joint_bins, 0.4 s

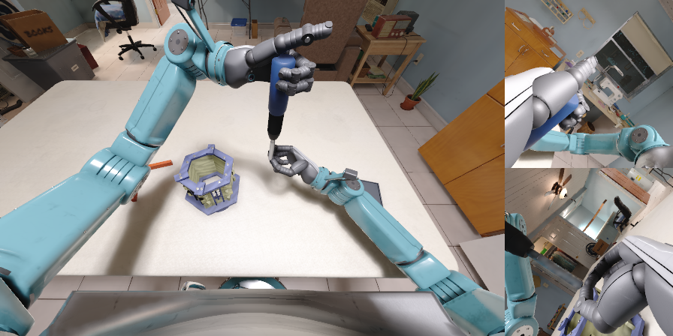R joints 16 32 -28 107 130 -34 1, 433 -40 176, -24 95 20, 97 24 2, 0, tips 19 41 106, 19 53 107, 7 45 63. L joints 67 10 -37 91 123 -75 42, 377 -62 400, -92 -40 -1, -40 92 4, 0, tips 66 -95 80, 22 -44 79, 5 -43 79. Torso joints 242. Base. Head 0 55. Camera 167 0 525, 57 0 -82, 0 -100 0

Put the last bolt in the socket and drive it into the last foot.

128 127 128 126 128 126 127 0 128 128 128 128 128 128 128 128 128 128 128 128 128 128 128 128 0 128 128 128 128 128 128 128 129 128 128 128 128 128 128 128
